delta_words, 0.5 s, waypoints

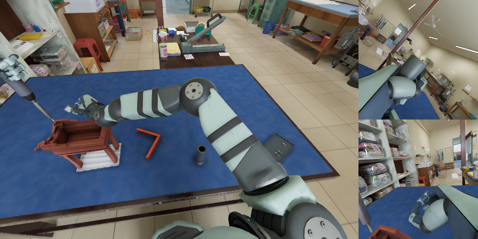R -396 378 394, -90 44 -1, -10 -16 98, 0, tips 15 34 90, 16 42 91, 6 37 57, -8 35 50. L -384 176 334, 98 -8 16, 16 5 -99, 0, tips 30 -55 85, 16 -30 59, 5 -30 58, -8 -27 53. Base. Head -23 48. Camera 1361, 0 74 67, 100 0 0

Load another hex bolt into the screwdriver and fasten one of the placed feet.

R right 0t500502498i500498499m500500500r500500500 L left 1 down 9 near 1 tipaway 0t498497498i502493487m500491488r500489492 B500500500 E501500
